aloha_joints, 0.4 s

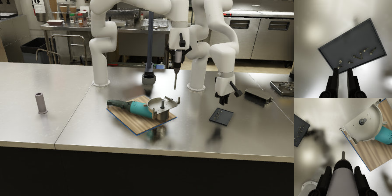R joints 28 17 40 89 -21 73 66, 358 158 304, 18 2 -98, 10 -100 0, 38. L joints -40 -10 30 150 -5 41 23, 400 418 99, -6 14 -99, 49 -86 -15, 15. Camera 1468 48 674, -88 -3 -48, -5 100 3
[-0.706, -0.174, 0.527, 2.618, -0.088, 0.707, 0.401, 0.17, 0.488, 0.291, 0.703, 1.558, -0.359, 1.281, 1.156, 0.42]

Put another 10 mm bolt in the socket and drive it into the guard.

[-0.798, -0.178, 0.636, 2.624, -0.094, 0.703, 0.721, 0.17, 0.488, 0.290, 0.703, 1.555, -0.358, 1.284, 1.155, 0.00]
